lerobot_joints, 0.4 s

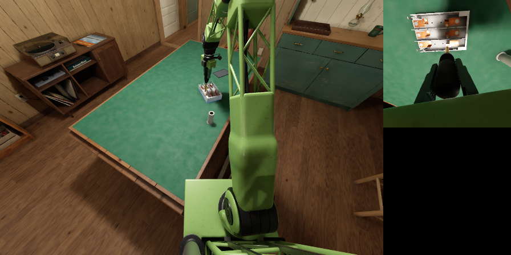R joints -6 41 94 0 44 66, 901 81 192, 1 -1 -100, -86 -51 0, 37. Torso joints 622. Base. Head 0 54. Camera 13 195 773, 59 0 -81, 0 -100 0
{"j1.pos": -5.6, "j2.pos": 41.3, "j3.pos": 94.4, "j4.pos": -0.2, "j5.pos": 44.2, "j6.pos": 65.8, "grip.pos": 35, "t1.pos": 621.7, "forward.pos": 0.0, "left.pos": 0.0, "turn_left.pos": 0.0, "pan.pos": -0.1, "tilt.pos": 54.1}

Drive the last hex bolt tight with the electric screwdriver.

{"j1.pos": -5.7, "j2.pos": 41.9, "j3.pos": 95.2, "j4.pos": -0.2, "j5.pos": 43.0, "j6.pos": 65.8, "grip.pos": 0, "t1.pos": 621.9, "forward.pos": 0.1, "left.pos": -0.1, "turn_left.pos": 0.0, "pan.pos": 0.0, "tilt.pos": 54.1}
